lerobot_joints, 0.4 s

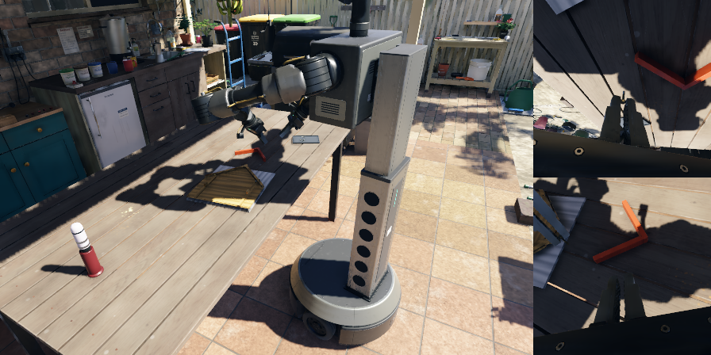R joints 59 36 -99 126 -24 -55 -88, 436 -62 114, 50 48 -73, 68 -73 -1, 7. L joints 70 29 -89 102 -59 0 52, 449 62 122, -15 -50 -85, 96 -27 0, 6. Torso joints 786. Base. Camera -474 1141 767, 56 -65 -51, -78 -63 -4
{"right_j1.pos": 59.1, "right_j2.pos": 36.0, "right_j3.pos": -98.9, "right_j4.pos": 125.7, "right_j5.pos": -23.7, "right_j6.pos": -55.5, "right_j7.pos": -88.2, "right_grip.pos": 7, "left_j1.pos": 70.3, "left_j2.pos": 29.2, "left_j3.pos": -89.0, "left_j4.pos": 101.9, "left_j5.pos": -59.2, "left_j6.pos": 0.5, "left_j7.pos": 52.0, "left_grip.pos": 6, "t1.pos": 786.3, "forward.pos": 0.0, "left.pos": 0.0, "turn_left.pos": 0.0}

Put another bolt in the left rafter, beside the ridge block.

{"right_j1.pos": 67.5, "right_j2.pos": 24.2, "right_j3.pos": -102.0, "right_j4.pos": 125.7, "right_j5.pos": -64.3, "right_j6.pos": -64.6, "right_j7.pos": -29.4, "right_grip.pos": 8, "left_j1.pos": 69.4, "left_j2.pos": 33.5, "left_j3.pos": -89.0, "left_j4.pos": 106.0, "left_j5.pos": -59.6, "left_j6.pos": -3.9, "left_j7.pos": 56.1, "left_grip.pos": 0, "t1.pos": 786.1, "forward.pos": 0.0, "left.pos": 0.0, "turn_left.pos": 0.0}
